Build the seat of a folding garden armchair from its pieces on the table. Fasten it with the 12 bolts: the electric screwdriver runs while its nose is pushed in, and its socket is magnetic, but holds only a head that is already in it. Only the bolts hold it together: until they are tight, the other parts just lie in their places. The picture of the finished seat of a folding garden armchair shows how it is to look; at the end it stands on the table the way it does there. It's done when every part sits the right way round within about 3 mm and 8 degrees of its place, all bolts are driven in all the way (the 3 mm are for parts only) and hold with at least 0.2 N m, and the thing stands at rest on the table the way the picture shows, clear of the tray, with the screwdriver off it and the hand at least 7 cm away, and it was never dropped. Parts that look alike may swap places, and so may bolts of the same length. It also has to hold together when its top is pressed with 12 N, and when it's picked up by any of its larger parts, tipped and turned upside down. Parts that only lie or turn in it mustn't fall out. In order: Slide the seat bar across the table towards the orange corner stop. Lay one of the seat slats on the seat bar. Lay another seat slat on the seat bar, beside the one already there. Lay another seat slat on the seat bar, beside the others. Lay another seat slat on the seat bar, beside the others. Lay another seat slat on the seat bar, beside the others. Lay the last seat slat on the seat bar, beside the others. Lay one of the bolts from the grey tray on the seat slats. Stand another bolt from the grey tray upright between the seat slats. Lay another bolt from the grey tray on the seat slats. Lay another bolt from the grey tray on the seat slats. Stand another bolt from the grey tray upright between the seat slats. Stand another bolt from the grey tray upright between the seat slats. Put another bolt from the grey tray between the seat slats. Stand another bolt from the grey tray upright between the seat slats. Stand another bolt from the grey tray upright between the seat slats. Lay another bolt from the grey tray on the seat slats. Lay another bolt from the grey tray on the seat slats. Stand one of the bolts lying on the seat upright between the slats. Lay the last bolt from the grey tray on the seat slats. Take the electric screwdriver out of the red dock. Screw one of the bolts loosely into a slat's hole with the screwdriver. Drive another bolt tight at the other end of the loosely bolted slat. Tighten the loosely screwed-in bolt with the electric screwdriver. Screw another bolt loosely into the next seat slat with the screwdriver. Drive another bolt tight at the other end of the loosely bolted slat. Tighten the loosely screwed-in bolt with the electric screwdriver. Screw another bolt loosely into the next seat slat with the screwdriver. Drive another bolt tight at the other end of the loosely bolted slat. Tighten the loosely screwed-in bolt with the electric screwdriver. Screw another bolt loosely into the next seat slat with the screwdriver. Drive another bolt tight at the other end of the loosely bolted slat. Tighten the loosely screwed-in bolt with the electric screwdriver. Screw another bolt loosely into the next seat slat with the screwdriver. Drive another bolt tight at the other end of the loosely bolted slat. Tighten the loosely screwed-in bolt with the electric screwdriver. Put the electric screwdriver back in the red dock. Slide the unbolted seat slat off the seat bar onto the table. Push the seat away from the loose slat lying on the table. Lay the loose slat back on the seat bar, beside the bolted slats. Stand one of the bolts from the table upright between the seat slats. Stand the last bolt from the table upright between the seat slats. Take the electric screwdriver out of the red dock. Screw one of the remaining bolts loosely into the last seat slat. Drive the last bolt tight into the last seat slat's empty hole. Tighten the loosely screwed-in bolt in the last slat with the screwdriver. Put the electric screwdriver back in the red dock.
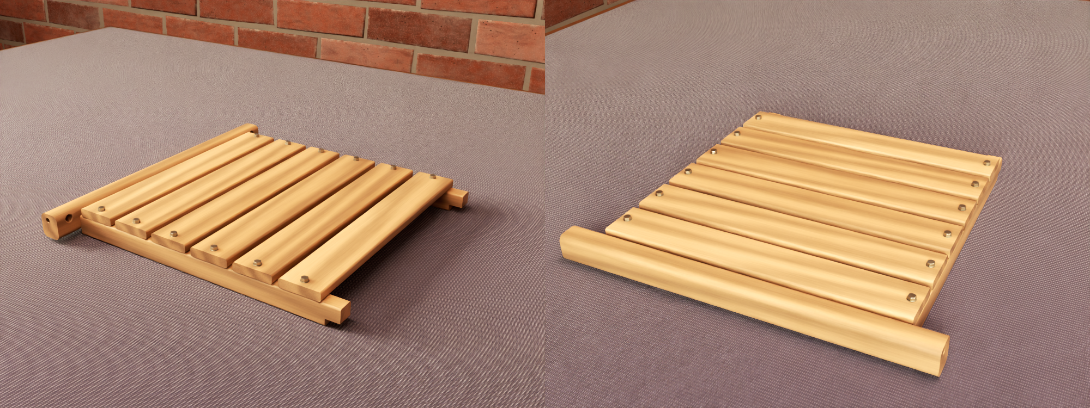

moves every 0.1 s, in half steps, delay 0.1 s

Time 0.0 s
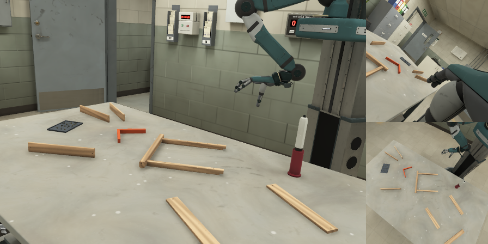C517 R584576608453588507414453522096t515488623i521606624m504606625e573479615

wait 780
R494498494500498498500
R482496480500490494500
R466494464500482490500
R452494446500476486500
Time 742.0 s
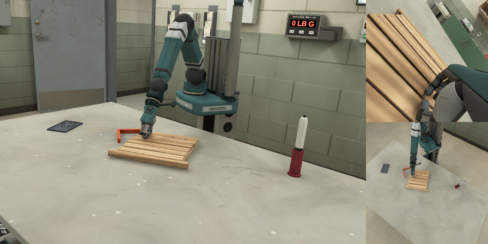C517 R474619574490599503473500404003t518534606i518561607m506543574e507500654

hold
hold
hold
hold
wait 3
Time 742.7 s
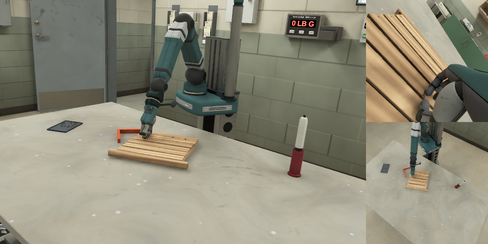C517 R474619574490599503473500404003t518534606i518561607m506543574e507500654

hold
hold
hold
hold
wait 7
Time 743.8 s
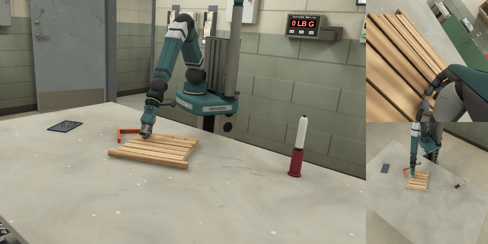C517 R474619574490599503473500404003t518534606i518561607m506543574e507500654

hold
hold
hold
hold
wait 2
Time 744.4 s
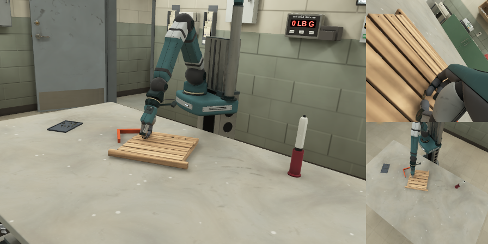C517 R474619574490599503473500404003t518534606i518561607m506543574e507500654

hold
hold
hold
hold
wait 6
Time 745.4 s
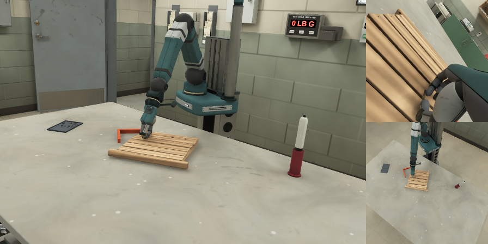C517 R474619574490599503473500404003t518534606i518561607m506543574e507500654

hold
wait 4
R500496500
R500490500498504498500
R500488500496510494500
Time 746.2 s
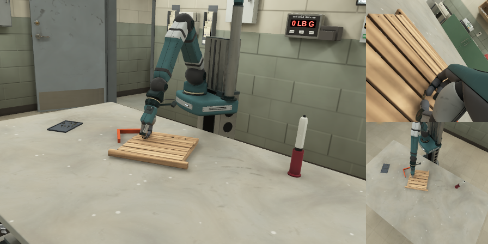C517 R474619573490599503473500404003t518534606i518561607m506543574e507500654

R500492498492520488500
R500498498488528482500
R500500498488530480500
R500500498486528482500
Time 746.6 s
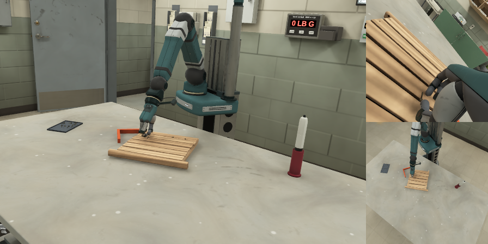C517 R474617573498600499460498408003t518534606i518561607m506543574e507499655

R500500498486528482500
R502500498486528480500
R502500498488528480500
R502500498486528480500
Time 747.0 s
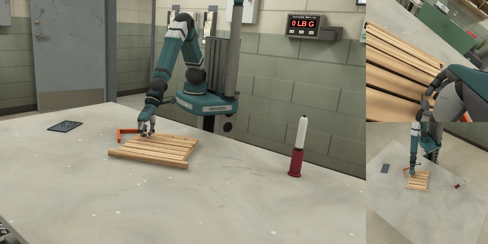C517 R475617572512598487440497420003t518534606i518561607m506543574e507499655

R502500498484528480500
R502502498482528482500
R500504498482526482500
R500506498480524484500
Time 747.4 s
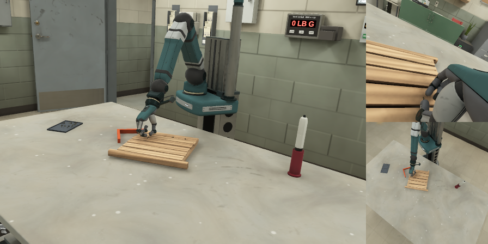C517 R476617571521594472425498434003t518534606i518561607m506543574e507500654

R500506498480524484500
R500506500484518488500
R500506500490510494500
R500506500
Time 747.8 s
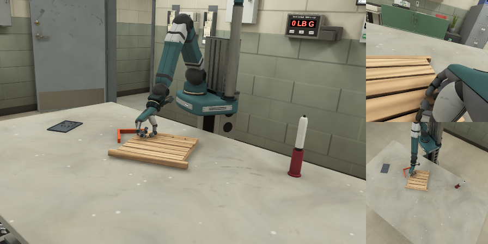C517 R476618570525588459416498446003t518534606i518561607m506543574e506500653

R500506500500500500500
hold
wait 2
R500502500
hold
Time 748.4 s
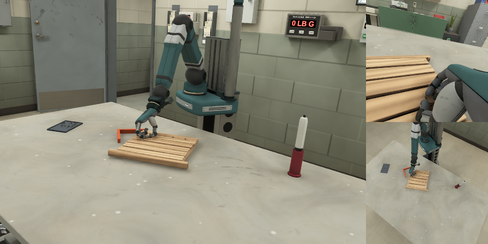C517 R476619570525587457415498447003t518534606i518561607m506543574e506501653

Rt499499501
hold
hold
hold
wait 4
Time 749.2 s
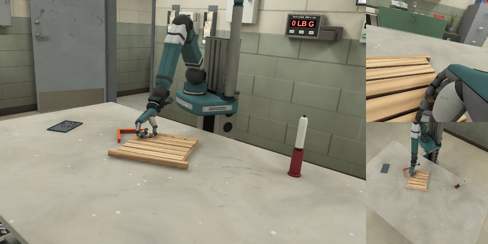C517 R476619570525587457415498447003t518534606i518561607m506543574e506501653

hold
Rt499498501
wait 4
Rt499499502
Rt498499502
hold
hold
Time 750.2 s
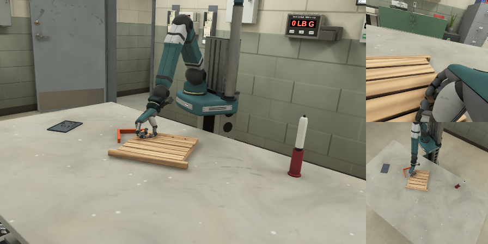C517 R476619570525587457415498447003t518534607i518561607m506543574e506501653

hold
hold
Rt499498501
hold
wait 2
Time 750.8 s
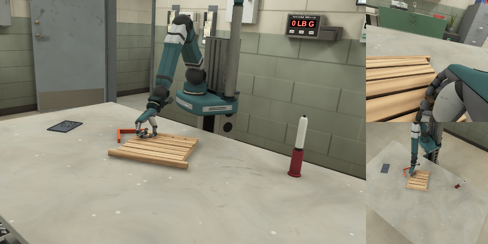C517 R476619570525587457415498447003t518534607i518561607m506543574e506501653

hold
hold
Rt499498501
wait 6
R500502502
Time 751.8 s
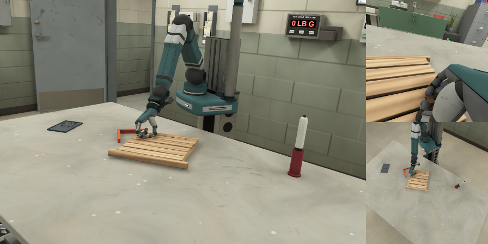C517 R476619570525587457415498447004t518533606i518561607m506543574e506501653

Rt500499500i500499500
Rt500501499i500498499m500500498
Rm500500497
Rt500502500m500500497
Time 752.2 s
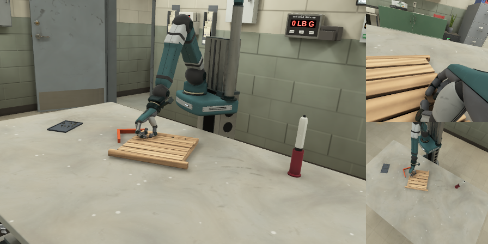C517 R476619570525587457415498447003t518534606i518560607m506543574e506501653

Rt500501500m500500497
hold
Rm500501498
Ri500499500
Rt500501500
Rm500500499
hold
Ri500499500
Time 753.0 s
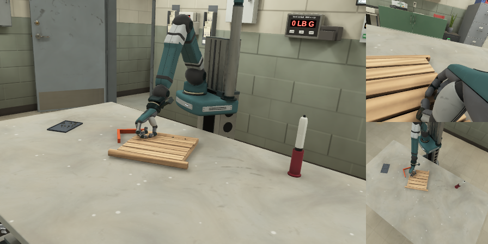C517 R476619570525587457415498447000t518536605i518558607m506544569e506501653

hold
hold
Rt500501500
hold
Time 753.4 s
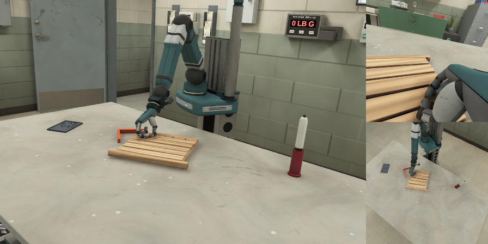C517 R476619570525587457415498447000t518536605i519557607m506544568e506501653

hold
hold
Ri500499500
hold
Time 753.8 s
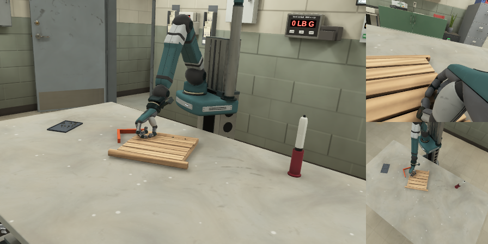C517 R476619570525587457415498447000t518537605i519557607m506544568e506501653

hold
hold
hold
Rt500501500
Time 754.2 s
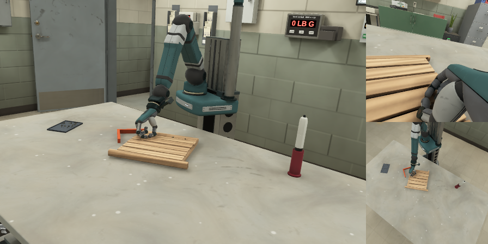C517 R476619570525587457415498447000t518537605i519556607m506544568e506501653

hold
hold
hold
Ri500499500
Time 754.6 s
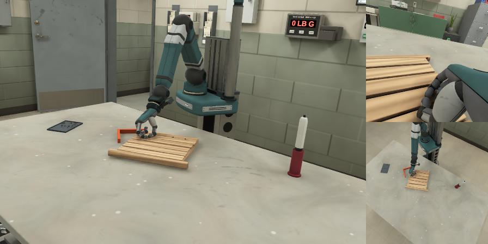C517 R476619570525587457415498447000t518538605i519556607m506544568e506501653

hold
hold
hold
hold
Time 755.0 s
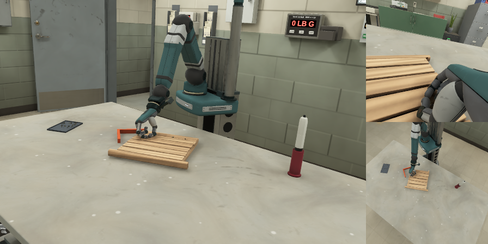C517 R476619570525587457415498447000t518538605i519556607m506544568e506501653

hold
hold
hold
hold
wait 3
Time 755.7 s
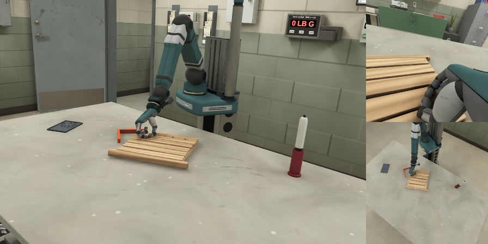C517 R476619570525587457415498447000t518538605i519556607m506544568e506501653

hold
hold
hold
hold
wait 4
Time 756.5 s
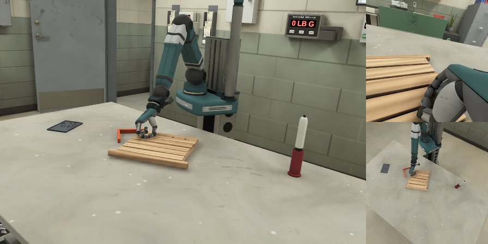C517 R476619570525587457415498447000t518538605i519556607m506544568e506501653

R500500500504496504500
R502498500512486510500
R502498500520478514500
R500498500522474516500t499501500
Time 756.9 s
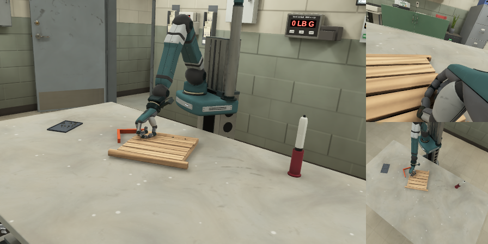C517 R476619570523590464419497441000t518538605i519556607m506544568e506501653

R500500500500500500500
hold
Ri500499500
hold
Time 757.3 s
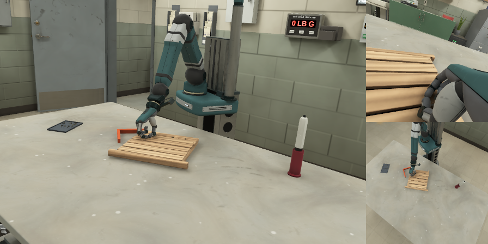C517 R476619570523591466421498439000t518539605i519556607m506544568e506501653

hold
hold
hold
hold
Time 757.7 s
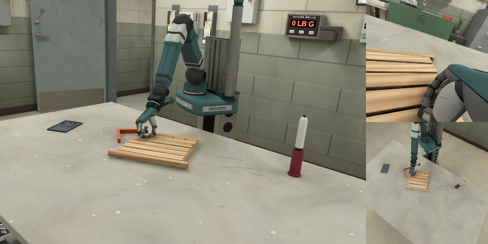C517 R476619570523591466421498439000t518539605i519555607m506544568e506501653

hold
hold
hold
hold
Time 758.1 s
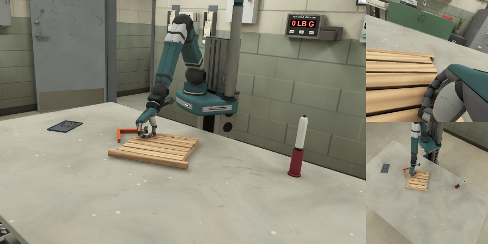C517 R476619570523591466421498439000t518539605i519555607m506544568e506501653

hold
hold
hold
hold
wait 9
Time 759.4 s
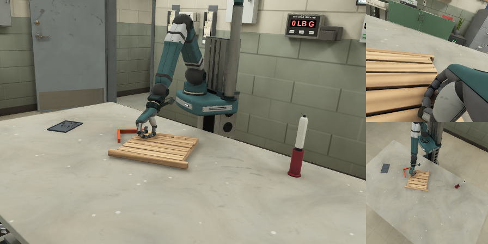C517 R476619570523591466421498439000t518539605i519555607m506544568e506501653

hold
hold
hold
hold
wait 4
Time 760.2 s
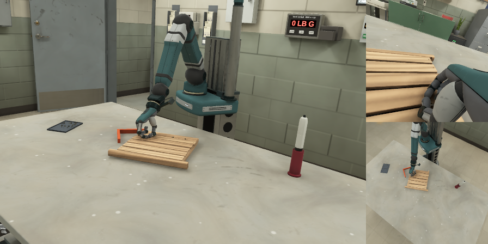C517 R476619570523591466421498439000t518539605i519555607m506544568e506501653

hold
hold
hold
hold
hold
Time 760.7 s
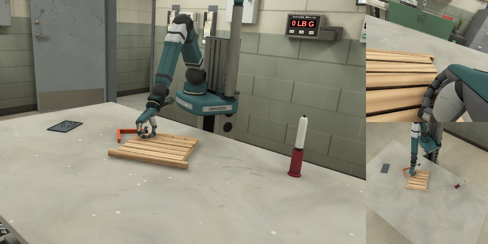C517 R476619570523591466421498439000t518539605i519555607m506544568e506501653

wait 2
R500500500502498502500
R500498500508490506500
R500496500514482512500
R500496498516476516500
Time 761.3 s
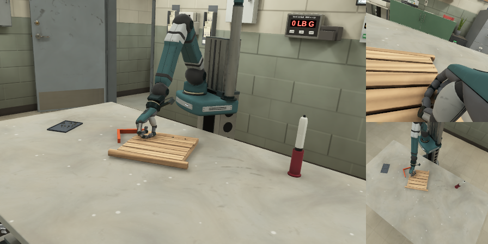C517 R476619570522593471423498436000t518539605i519555607m506544568e506500653

R502498498518474516500
R502500500516474516500
R502500500514474516500
R502500500512474516500
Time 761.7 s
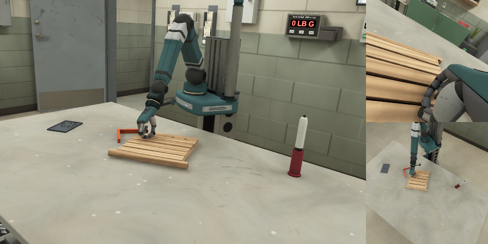C517 R476619571516597484435498424000t518539605i519555607m506544568e507500653

R502500500512474516500
R502500500510474518500
R502500500510474518500
R502500498510474518500
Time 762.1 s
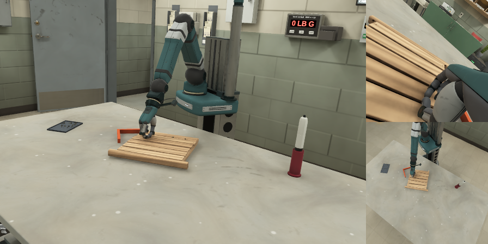C517 R476619571506600494451498413000t518539605i519555606m506544568e507500653

R502502498508476516500
R502502500504484510500
R500502502502494504500
hold
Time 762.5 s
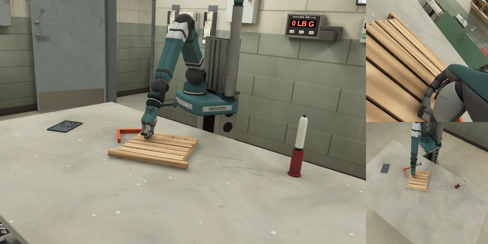C517 R476619571495600499466498406000t518539605i519554606m506544568e508500653

R500500500
hold
hold
hold
